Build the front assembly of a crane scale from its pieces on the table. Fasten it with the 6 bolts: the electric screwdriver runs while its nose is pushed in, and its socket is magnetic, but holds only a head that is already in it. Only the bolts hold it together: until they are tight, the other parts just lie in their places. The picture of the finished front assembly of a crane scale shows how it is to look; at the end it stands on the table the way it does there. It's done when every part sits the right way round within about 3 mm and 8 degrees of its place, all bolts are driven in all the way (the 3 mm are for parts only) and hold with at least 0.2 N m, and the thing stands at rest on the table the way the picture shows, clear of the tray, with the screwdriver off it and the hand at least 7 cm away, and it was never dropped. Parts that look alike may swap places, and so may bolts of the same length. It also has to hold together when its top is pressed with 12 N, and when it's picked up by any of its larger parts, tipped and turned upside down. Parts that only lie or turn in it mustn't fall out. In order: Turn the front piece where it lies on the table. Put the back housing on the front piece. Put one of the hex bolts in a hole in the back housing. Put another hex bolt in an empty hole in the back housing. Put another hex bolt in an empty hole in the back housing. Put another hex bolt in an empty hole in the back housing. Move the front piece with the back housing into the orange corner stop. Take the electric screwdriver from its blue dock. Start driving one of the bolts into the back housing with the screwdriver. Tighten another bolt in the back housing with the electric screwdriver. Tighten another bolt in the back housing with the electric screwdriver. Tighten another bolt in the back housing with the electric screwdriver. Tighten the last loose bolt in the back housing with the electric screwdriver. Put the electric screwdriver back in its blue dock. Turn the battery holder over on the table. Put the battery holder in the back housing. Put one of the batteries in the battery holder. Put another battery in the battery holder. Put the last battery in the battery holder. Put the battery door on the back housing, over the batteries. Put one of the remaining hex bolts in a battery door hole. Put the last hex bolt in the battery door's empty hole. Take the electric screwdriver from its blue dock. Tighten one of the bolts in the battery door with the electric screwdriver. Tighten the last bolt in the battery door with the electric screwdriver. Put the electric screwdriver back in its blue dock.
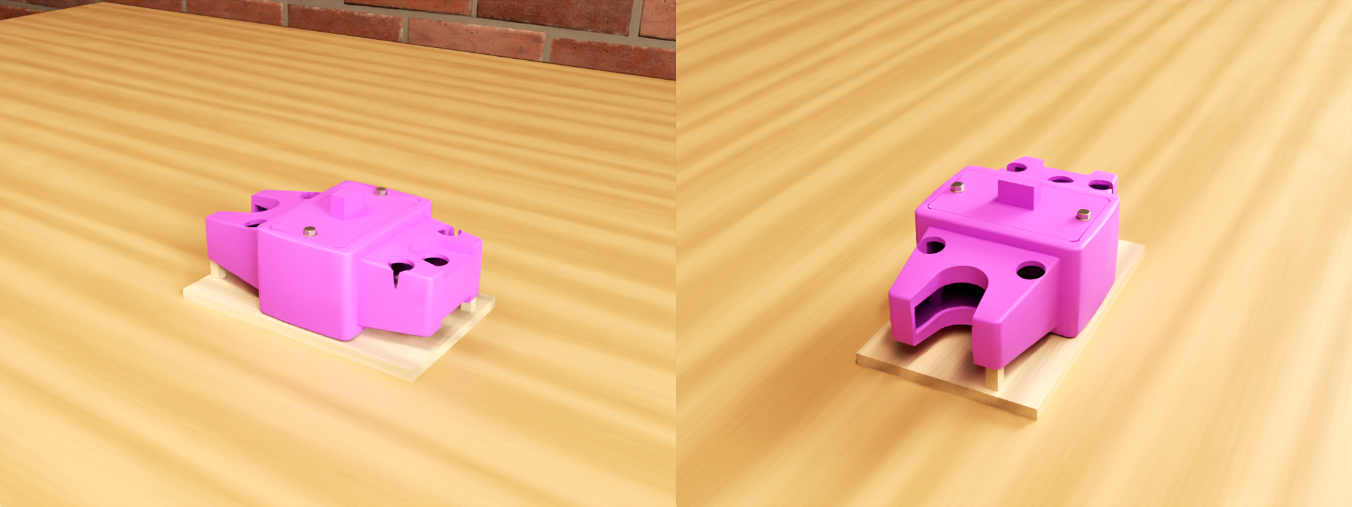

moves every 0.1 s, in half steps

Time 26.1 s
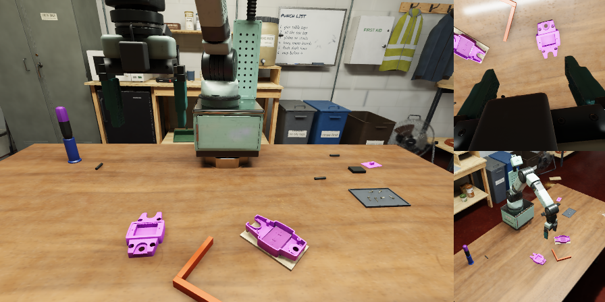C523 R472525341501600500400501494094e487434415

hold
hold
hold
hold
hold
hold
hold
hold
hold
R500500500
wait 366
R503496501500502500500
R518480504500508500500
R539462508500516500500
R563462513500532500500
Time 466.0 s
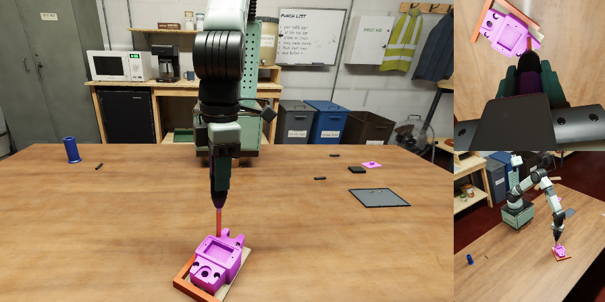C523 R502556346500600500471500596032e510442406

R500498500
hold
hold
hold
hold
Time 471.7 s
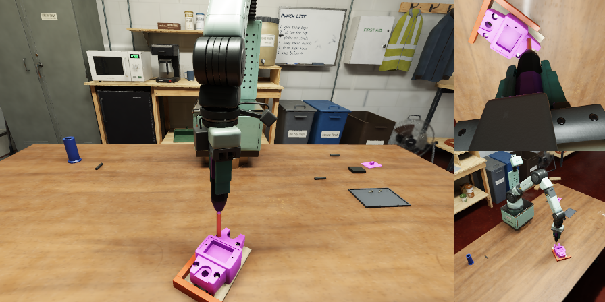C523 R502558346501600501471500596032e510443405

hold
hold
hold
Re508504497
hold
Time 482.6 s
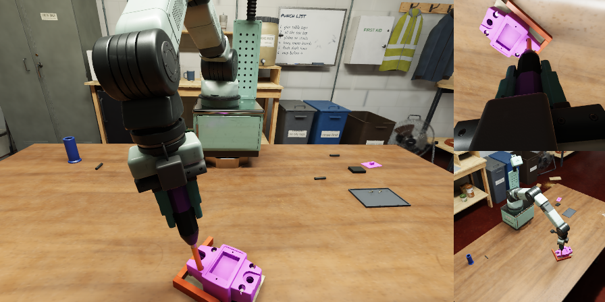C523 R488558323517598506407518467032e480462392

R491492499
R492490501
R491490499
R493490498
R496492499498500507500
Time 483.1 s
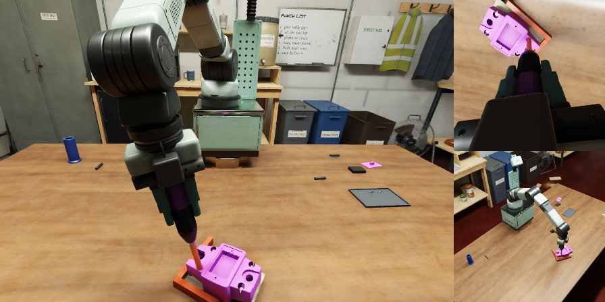C523 R488557323517598506407518467032e480462392

R500494500497500509500
R503498501497500509500
R505498503497500509500
R506500504497500509500
R508500504497500509500
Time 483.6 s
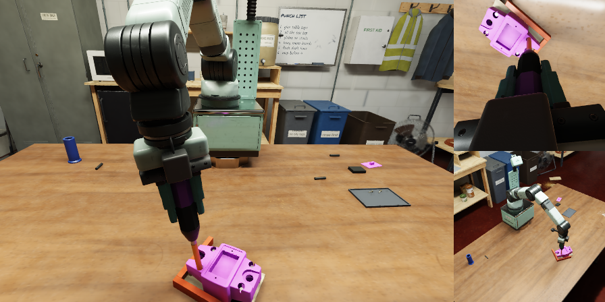C523 R489556323512599505407513467032e483459393

R508500504496500508500
R508498504499500509500
R510496505499500509500
R510496505498500507500
R509496503498500507500
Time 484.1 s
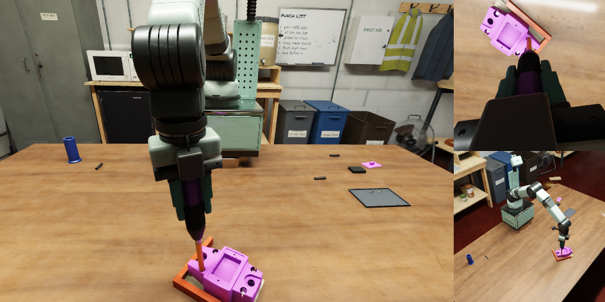C523 R492556325507600502406507466032e487457394

R511498503498500507500
R512496504497500505500
R510492505497500505500
R509490503497500505500
R505492503
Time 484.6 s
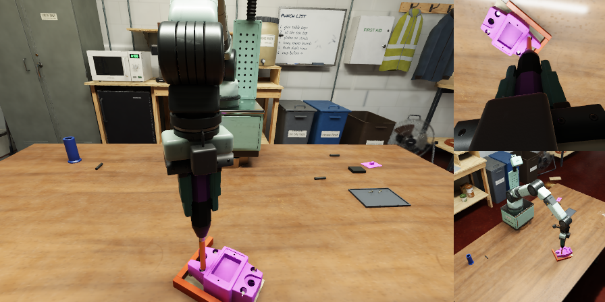C523 R495555326501600500406501466032e491454395

hold
hold
hold
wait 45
R501496502500504500500
R504492505500524500500
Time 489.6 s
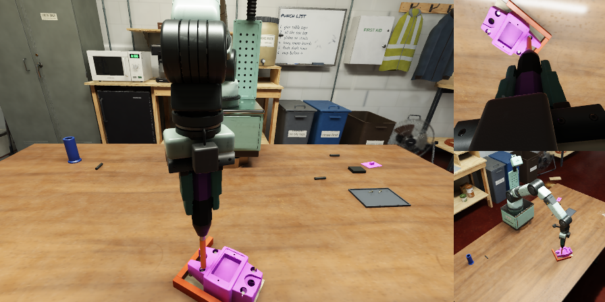C523 R495555326501600500406501467032e491454396

R506486511500544500500
R506488513501558502500
R507492515500566500500
R506494513500568500500
R506494513500568500500
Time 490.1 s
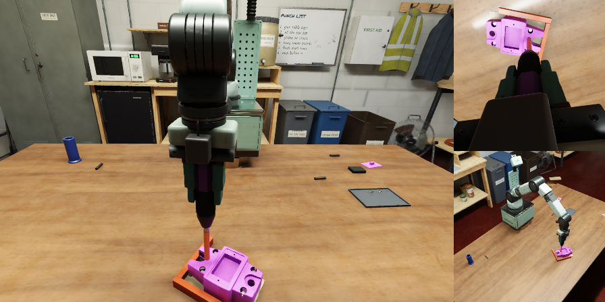C523 R496553329501600500401501513032e497450398

R506496513502568499500
R506496513500568500500
R507498515500570500500
R508500512500568500500
R506502513500568500500
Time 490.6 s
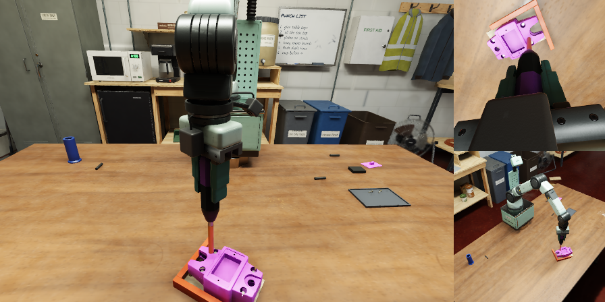C523 R498553332501600500428501569032e503448400

R506502513500566500500
R506506513500556500500
R506510513500544500500
R503508509500524500500
hold
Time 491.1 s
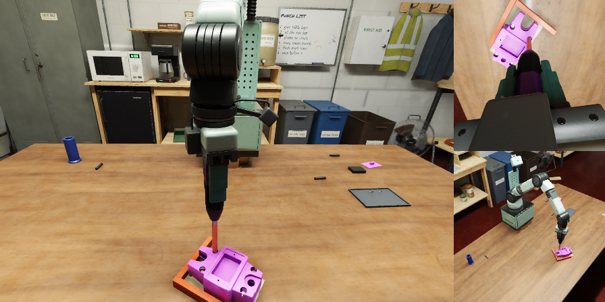C523 R500555336501600500471500596032e508448401

hold
R499496498500500500500
hold
R500498500
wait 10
R502500499
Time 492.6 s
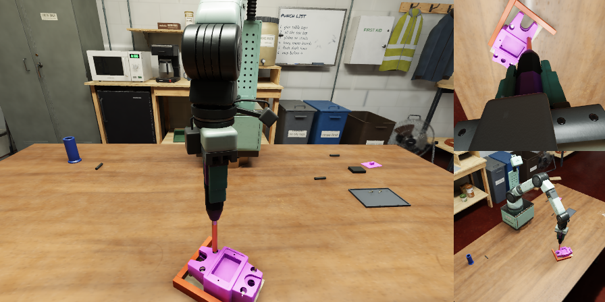C523 R500555336501600500471500596032e508448401

R503502501
R503502503
R501502502
R500504500
R498506501
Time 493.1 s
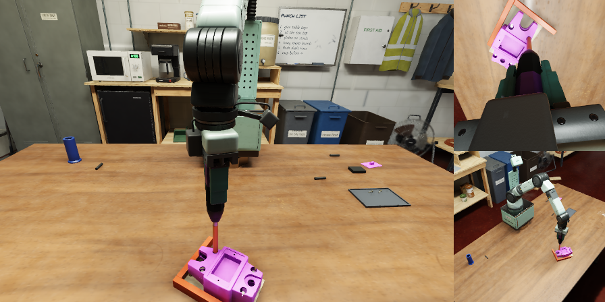C523 R500556336501600500471500596032e509448400

R500504500
R500504500
R502506499
R503506501
R500498500
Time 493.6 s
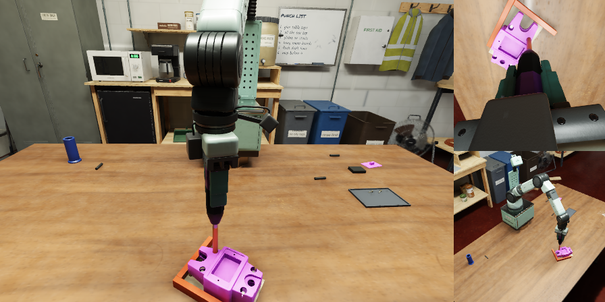C523 R500557336500600500471500596032e509449400

hold
hold
hold
hold
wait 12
R500502500
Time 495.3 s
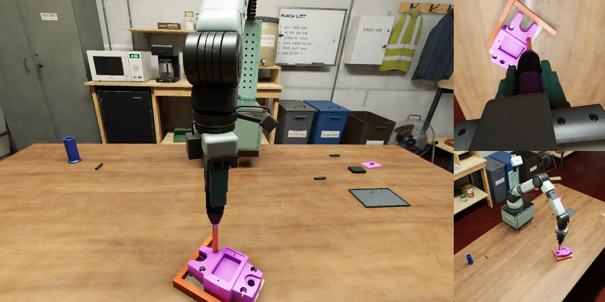C523 R500557336501600500471500596032e509449400

R500504500
R500506500
R500508500
hold
hold
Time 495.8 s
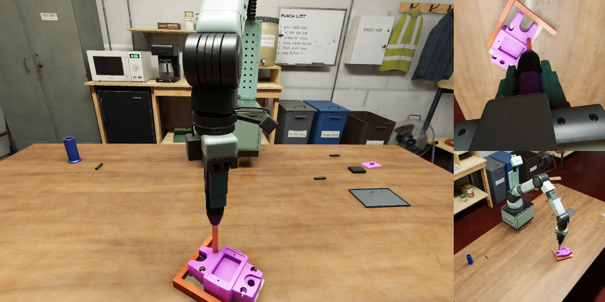C523 R500558336501600500471500596032e509449400

hold
hold
R501504502
R501506502
hold
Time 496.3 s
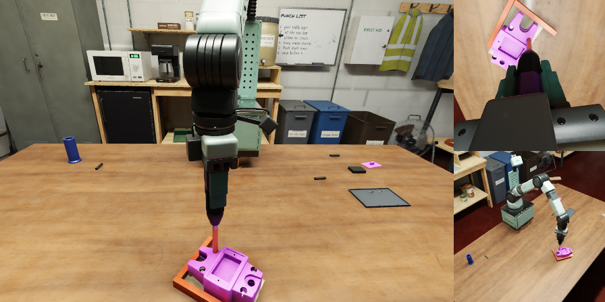C523 R500558336501600500471500596032e509449400

R500506500
hold
hold
hold
R500506500
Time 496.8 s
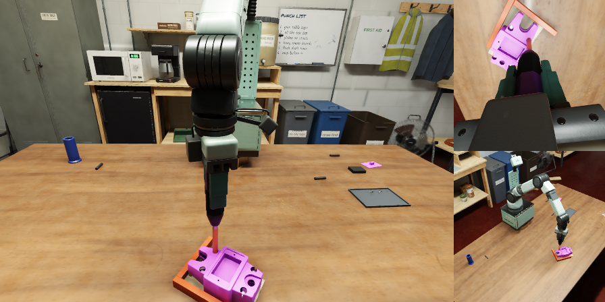C523 R500558336501600500471500596032e509449399

hold
hold
hold
hold
hold
